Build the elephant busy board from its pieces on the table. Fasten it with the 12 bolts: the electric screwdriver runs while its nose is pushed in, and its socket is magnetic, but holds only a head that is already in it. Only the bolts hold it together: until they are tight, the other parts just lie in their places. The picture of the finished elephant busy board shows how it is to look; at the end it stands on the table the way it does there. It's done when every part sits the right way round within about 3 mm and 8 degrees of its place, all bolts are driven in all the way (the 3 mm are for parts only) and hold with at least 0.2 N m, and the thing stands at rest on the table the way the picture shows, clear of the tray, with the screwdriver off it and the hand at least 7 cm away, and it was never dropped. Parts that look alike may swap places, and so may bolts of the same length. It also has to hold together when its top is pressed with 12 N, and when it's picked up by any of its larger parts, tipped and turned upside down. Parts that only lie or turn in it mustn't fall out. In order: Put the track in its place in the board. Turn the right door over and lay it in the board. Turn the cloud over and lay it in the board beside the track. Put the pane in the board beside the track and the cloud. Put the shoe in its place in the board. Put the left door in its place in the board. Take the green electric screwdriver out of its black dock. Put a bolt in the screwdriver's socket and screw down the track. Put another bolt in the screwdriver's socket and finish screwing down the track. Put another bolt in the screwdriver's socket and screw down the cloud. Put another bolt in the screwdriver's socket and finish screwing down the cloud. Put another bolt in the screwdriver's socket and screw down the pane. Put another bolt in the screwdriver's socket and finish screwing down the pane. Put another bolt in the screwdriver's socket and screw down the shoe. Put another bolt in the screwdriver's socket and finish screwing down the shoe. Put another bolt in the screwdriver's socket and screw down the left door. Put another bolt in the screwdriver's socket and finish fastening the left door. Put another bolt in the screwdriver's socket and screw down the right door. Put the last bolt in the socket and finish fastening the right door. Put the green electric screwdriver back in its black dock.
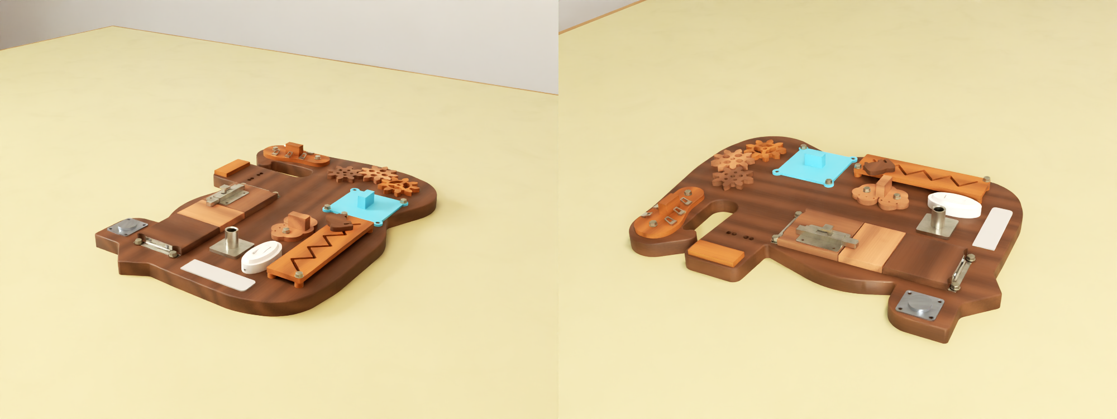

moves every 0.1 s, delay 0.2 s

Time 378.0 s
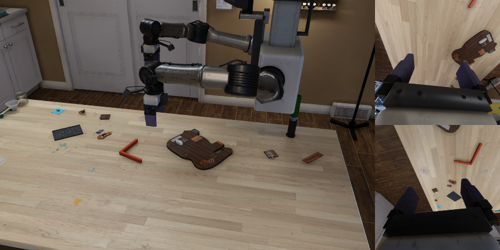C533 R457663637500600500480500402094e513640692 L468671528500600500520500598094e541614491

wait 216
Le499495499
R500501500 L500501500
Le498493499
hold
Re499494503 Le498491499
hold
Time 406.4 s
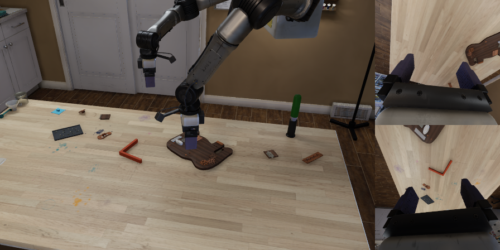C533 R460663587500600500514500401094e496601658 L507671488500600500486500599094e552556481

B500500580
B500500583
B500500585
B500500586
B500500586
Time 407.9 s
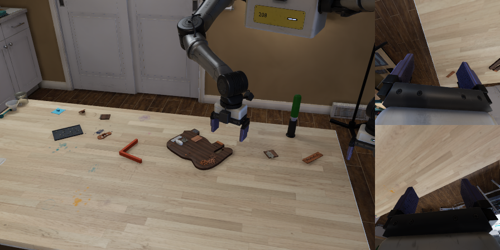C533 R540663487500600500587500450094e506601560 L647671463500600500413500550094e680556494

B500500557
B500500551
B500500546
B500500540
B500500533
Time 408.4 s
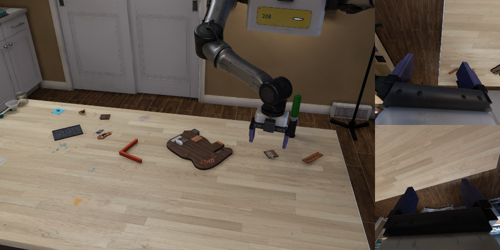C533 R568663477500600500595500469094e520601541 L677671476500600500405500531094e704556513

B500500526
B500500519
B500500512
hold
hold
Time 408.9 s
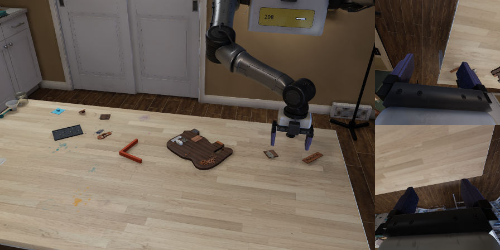C533 R581663474500600500597500477094e528601534 L690671483500600500403500523094e713556522

hold
hold
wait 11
R501501501500500499500
R503503503501502497500
R505506506502504493500
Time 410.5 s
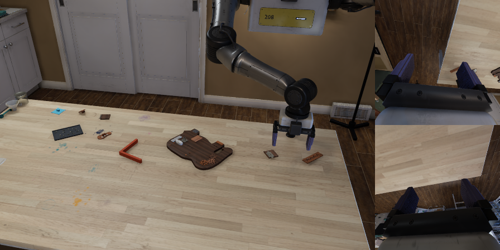C533 R581663474500600500597500478094e528601534 L690671483500600500403500523094e713556522

R508510510503507489500e490509505
R511512513504510484500
R514512516506514480500e483515510
R517512519508517477500e480517512
R517509520511521474500e477520515
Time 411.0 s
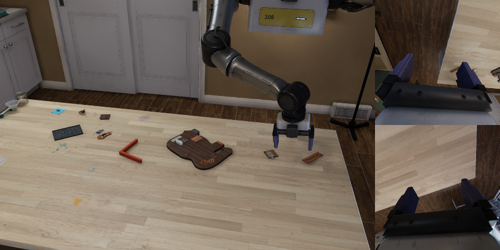C533 R586668480524597504590480462094e522607538 L690671483500600500403500523094e713556522

R516506521513525471500e474524520
R514500520516529469500e472525524
R510495518519532468500e470526528
R503491514523535467500e468527532
R494488510526539466500e467527537
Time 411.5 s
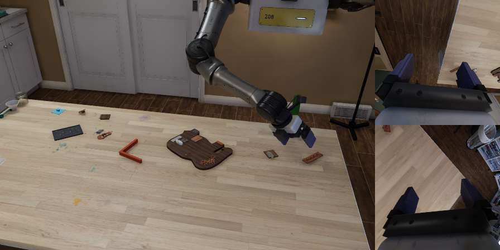C533 R594670491571571503544459420094e508619548 L690671483500600500403500523094e713556522

R483487506530541465500e467525542
R472489503533543466500
R460493501536544466500e467519548
R449499502538545467500
R439506504541545468500
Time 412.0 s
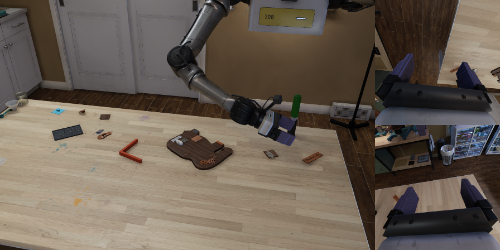C533 R584664494590527465461511409094e491631570 L690671483500600500403500523094e713556522

R434515511542544469500
R430523519542544471500
R429530529542544474500e474498553
R432533539541543476500
R438536550540540479500
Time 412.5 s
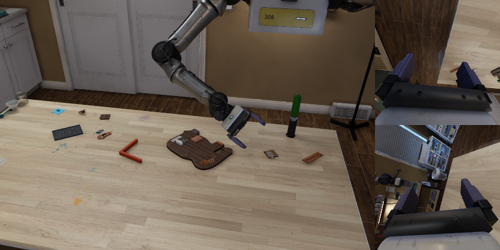C533 R549673501554532422443582495094e475632597 L690671483500600500403500523094e713556522

R444534557539539482500
R450531564539537485500
R458526570537534488500e483479536
R465520572535531491500
R473515572533528494500
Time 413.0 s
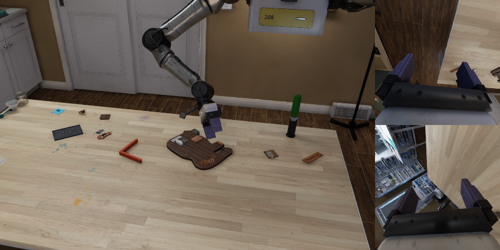C533 R520689532517575436496565576094e464624620 L690671483500600500403500523094e713556522

R478508568530525496500e490479524
R483503564527521498500
R487499558524518500500
R490496549521514501500
R494495541517511501500e496487510
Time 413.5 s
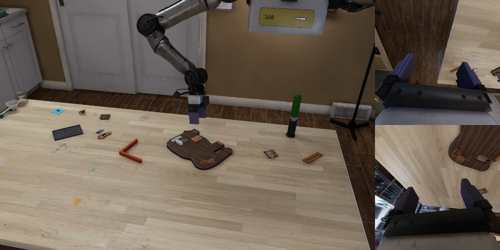C533 R509693567503598478537519591094e458612632 L690671483500600500403500523094e713556522

R496495532513508501500
R497496522510506500500
R498497511506503500500
hold
hold
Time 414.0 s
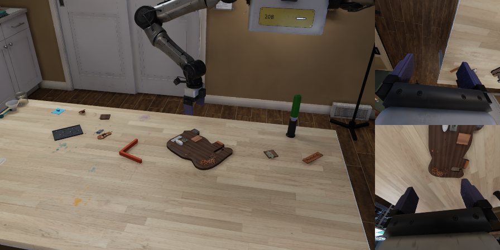C533 R506691582500600500550500587094e456607635 L690671483500600500403500523094e713556522

hold
hold
R500500500
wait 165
L504500501
L512499505500499499500
L522498509500499497500e514498511
R500500500 L530498514500498496500
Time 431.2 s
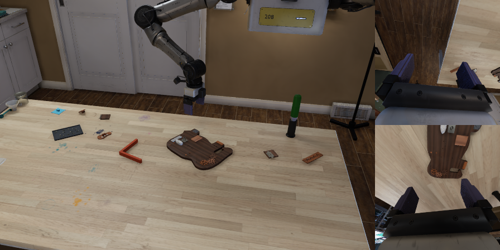C533 R506691582500600500550500587094e456607635 L691671483500600500403500523094e714556523

L537499520501498496500e526500523
L542501527501498496500e531503530
L544504534501497495500e533506535
L541507539502497496500e533509538
L536512543502497497500e533514540
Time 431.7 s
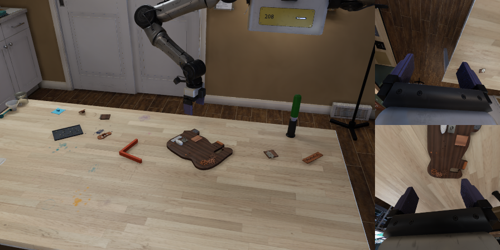C533 R506691582501600500550500587094e456607635 L709670494507600501402507519094e728557537

L529517547502498497500e532520543
L518522549502499498500e528526544
L507527548502500500500e524532544
L495529545e520537541
L485529540501501502500e515540538
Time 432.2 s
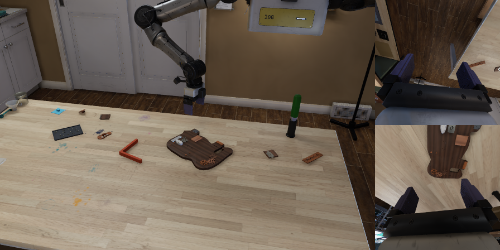C533 R506691582501600500550500587094e456608635 L724679518512599504402511516094e743568559

L477530535500502504500
L470529529499503504500e505543531
L466525523498503504500
L465520516498503504500
L468516513498503504500e496530515
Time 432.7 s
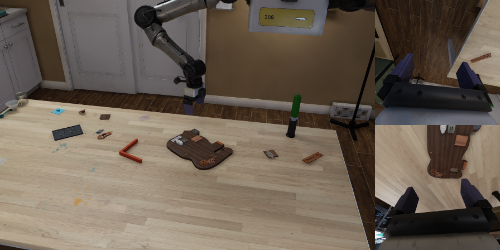C533 R506691582500600500550500587094e456607635 L713694536507600504402506519094e748590577

L472512508498502504500
L478508504498502503500
L486505504
L494502502
L499500500499500500500
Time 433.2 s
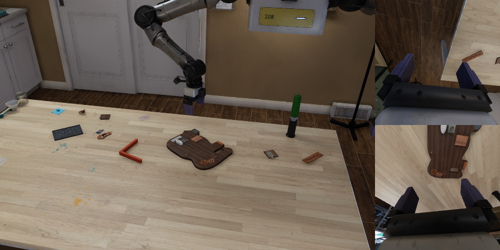C533 R506691582500600500550500587094e456607635 L698701542501600501403500524094e745603583

hold
hold
hold
hold
hold
hold
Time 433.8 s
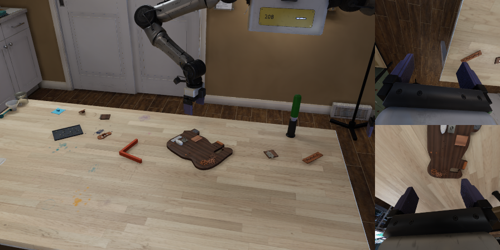C533 R506691582500600500550500587094e456607635 L698701542501600500403501524094e745603583

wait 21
L499501501500500500474
L496505504500502500500
L492509508500504501500
L486514515500507501500
L481518521500510501500
L476524528500513500500
L473528531499514500500
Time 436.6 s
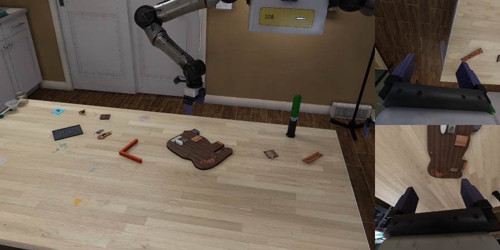C533 R506691582500600500550500587094e456607635 L693706546499600500405500531082e743610587

L470529532499514501500
L468528531499515501500
L468527530499515501500
L469528531499515501500
L471529531499515501500
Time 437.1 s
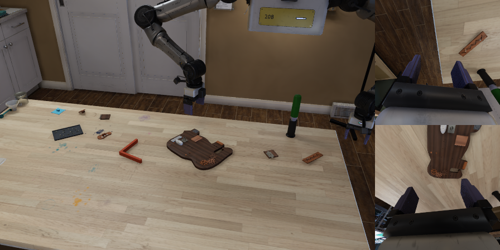C533 R506691582500600500550500587094e456607635 L678720562498600499416499555068e734626596

L472530531499515500500
L472530530499514500500
L473529528499512501500
L478528523500510501500
L485525518500507500500
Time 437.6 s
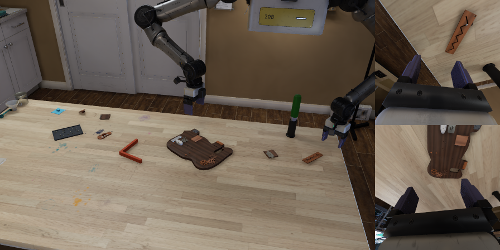C533 R506691582500600500550500587094e456607635 L662736578497600497434500575068e722640605

L492519510500504500500
L496512505
L499506501
L500502501500500500500
hold
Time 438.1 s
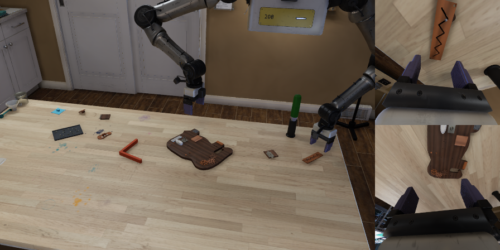C533 R506691582500600500550500587094e456607635 L657746585496600498441500581068e716646607

hold
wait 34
L500501499500500500475
L500505498
L499510497500501499500
L500515497
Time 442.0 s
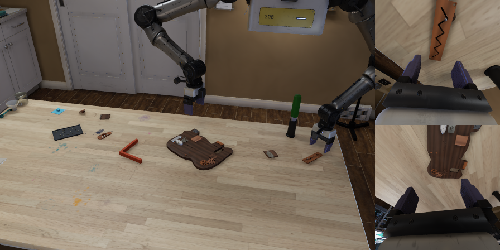C533 R506691582500600500550500587094e456607635 L657747585496600497441500581068e715646607

L500518497e491509493
L500517498500500499500
L500513498
L500509499
L500505499
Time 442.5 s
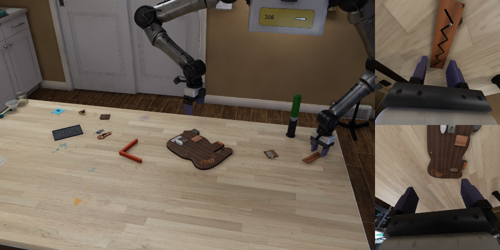C533 R506691582500600500550500587094e456607635 L657755583498600497442501581043e711650605

L499502499
hold
hold
L500500500500500500460
L500500501500500500460
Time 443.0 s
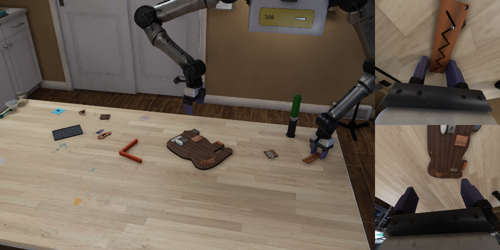C533 R506691582500600500550500587094e456607635 L656757583498600497442501581043e710651604

L500500500500500500460
hold
L500500500500500500460
hold
hold
hold
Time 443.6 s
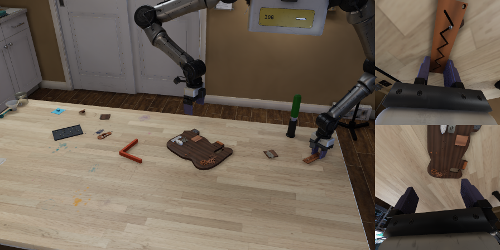C533 R506691582500600500550500587094e456607635 L656757583498600498442501581031e710651604

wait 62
R502501499500501499460 L500498500
R508503497499503495460 L500495500
R516507494498505490460 L500489501
R524513490497508483460 L498483501501500501500
R533517487497511477467 L494478499501500504500
R541519485497513472500 L487474494502499509500
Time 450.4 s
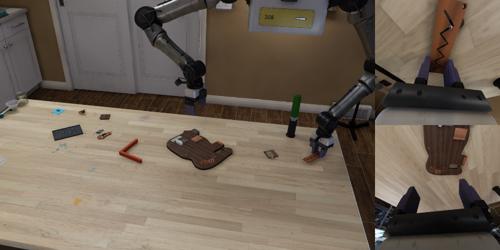C533 R511693580511599498554496584078e457610635 L656754583498600498442501581031e712649605

R547519483498513468500 L476475491504498515500
R548518481499513467500 L464478487506498522500
R546517480501513466500e522536496 L454482486508498527500
R544516480502512466500 L448483484509497531500
R538514481502510470500 L451486486509497529500
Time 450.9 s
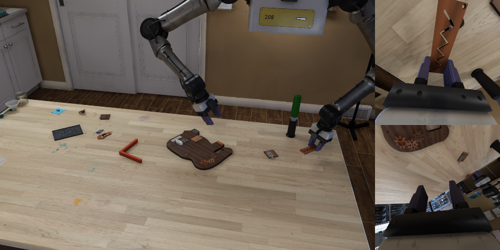C533 R533703572559580488562466571049e465625633 L644741579472596504442480579031e717646597

R529511485502507477500 L463489488507498523500e494501460
R522509490503504482500 L474491491505499517500
R519508491503503484500 L479492493505499514500
R518507491502503485500 L478492494505499514500e491501476
R519507492502503485500 L477493492505499515500e489506491
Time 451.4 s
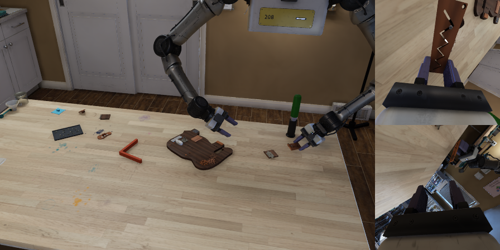C533 R550709564586547481548436560049e480642632 L624735573435575513455448573031e713647579

R520507492503503484500 L476493492505499515500
R521507492503502484500 L475491492505499516500
R521507491503502484500 L474490492506499517500
R527507488503502483500 L466487489508499522500
R534508487504502482500 L456483485510499527500
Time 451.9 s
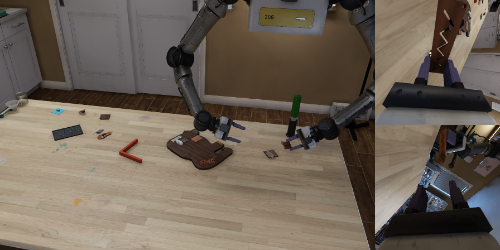C533 R561713559595522478530422555049e495654630 L611731569417553518470431566031e706653583

R534506489503501487500 L455482484510499528500
R528503492501500493500 L461484486508499525500
R519501495500500497500e512505491 L472489491506500518500
R514501497 L482493494504500512500
R507501498 L492497496502500506500
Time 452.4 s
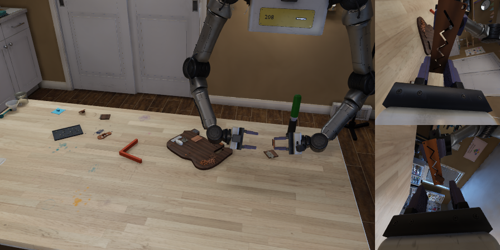C533 R576716554597500477512415550049e511662623 L591723562403509522504416554031e682664587

hold
R500500500
hold
hold
hold
hold
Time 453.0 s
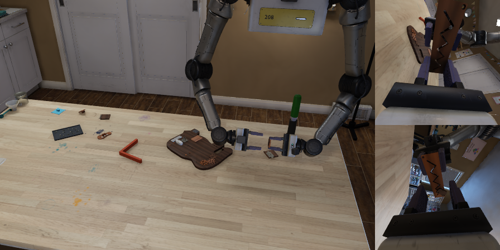C533 R579716554597500477512414550049e512662622 L588722560403501522511415552031e679664587

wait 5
R500500500500500500494
R503500499
R506500497
R511501496500500501504
R514501495
R513501496
R510501497
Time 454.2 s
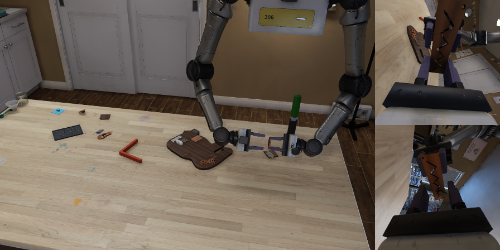C533 R583716552597501477513415550043e514663621 L588722560403501522511415552031e679664587

R507501498499499500500
R506500499
R503500499500500500500
R501500500
hold
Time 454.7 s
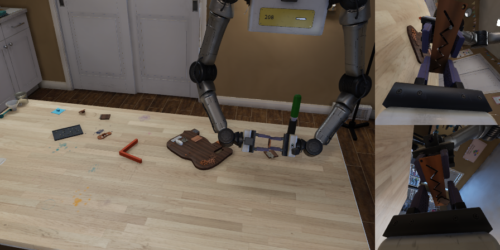C533 R587716551597501477512415551043e517664620 L588722560403501522511415552031e679664587

R500500500500500500460
R500500500500500500460
R500500500500500500460
hold
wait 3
R500500500500500500466
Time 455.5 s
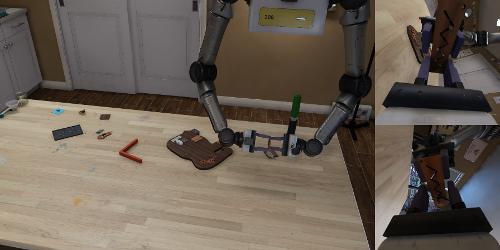C533 R587716551597501477513415551034e517664620 L588722560403501522511415552031e679664587

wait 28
L500500500500500500515
L500500500500500500511
hold
hold
hold
hold
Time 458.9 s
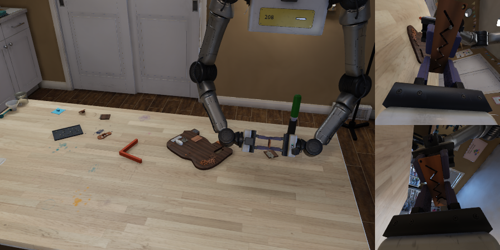C533 R587716551597501477513415551031e517664620 L588722560403501522511415551041e679664586

hold
R497500501 L504500499
R493500501500500501500 L509499498
R486502503500500503500 L515499497
R478504507500500506500 L521499496500500498500
R468507513499499512500e470489511 L529497494499500494500e530490496
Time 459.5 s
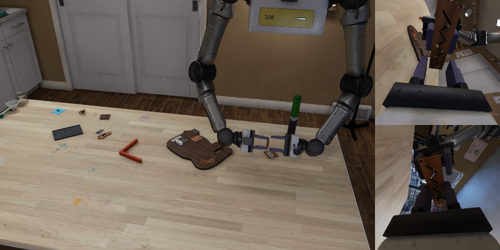C533 R584717551597503477514415551031e515663620 L591722560403501522511415551042e681664587

R461510517499499517500 L535494493497500489500
R455512518499499521500 L540490492496500482500
R453513520499498524500 L542487494495500478500
R450513522499497526500e455472511 L545484492494500475500
R449514522500497526500 L545483490493501473500
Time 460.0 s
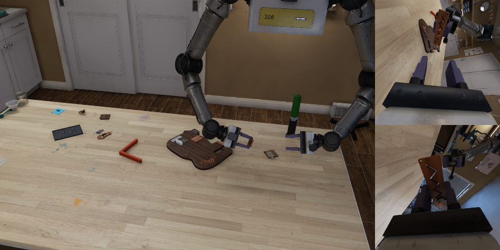C533 R563722560592533479539425553031e496655628 L610718556406526521490418556042e704654584

R452513520500497524500 L542482489494501473500e546449459
R456512519500496523500 L540482490494500475500
R457510518500496522500 L539482491495500477500
R456509519501496522500 L539482493495500477500
R455511520502495522500 L540482493495500476500
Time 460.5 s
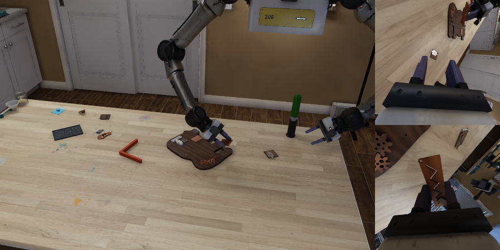C533 R538728570570569483564449557031e477640631 L632708552429568517456438564042e727628567

R452513521502494524500 L544482492494499474500
R449515522502494525500 L547480489493499472500
R446513522503494525500 L548479489493500471500
R445512522503493525500 L545479488493500472500
R448511522504493524500 L541482488494500476500
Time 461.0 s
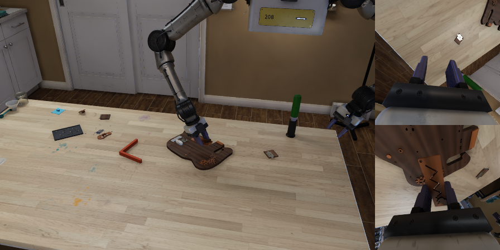C533 R512735582536593492574477563031e469630632 L656697547468594507433472569042e737612566

R456512520504494522500 L534485490496500480500
R466513515503495518500 L524490494497500485500
R476513511502497512500 L513494497498500491500
R487511507502498507500 L506498499
R495508503
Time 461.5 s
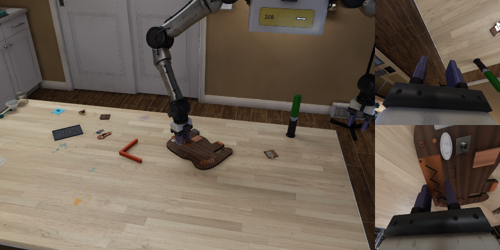C533 R491741590502600499572499569031e468629635 L671690543499600500429500570042e740605565

R500505500
hold
R500500500
hold
hold
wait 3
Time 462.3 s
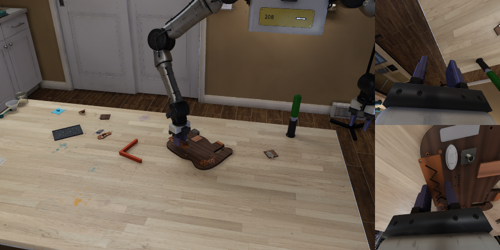C533 R489743591500600500571500570031e470631634 L671690543500600500429500570042e740605565

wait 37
R501504500
R502511501499501499500
R503516501
R503515501
R502512499
R501510499
R500508499
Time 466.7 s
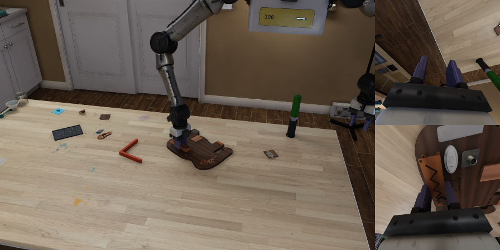C533 R490749591501600499572500569031e473635633 L671690543500600500429500570042e740605565

R500505500
R500503500
hold
R500501500
hold
